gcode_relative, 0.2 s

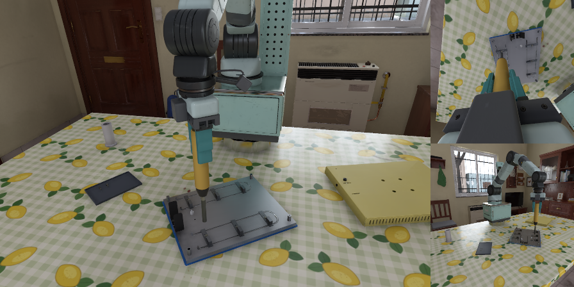R 538 -11 1006, 0 0 -100, -80 -60 0, 32. Camera 1001 154 1282, -85 -25 -46, -26 96 -4

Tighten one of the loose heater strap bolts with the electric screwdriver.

G91 G1 X0.2 Y1.1 Z-4.7 A0.0 B0.0 C0.0 S0.0
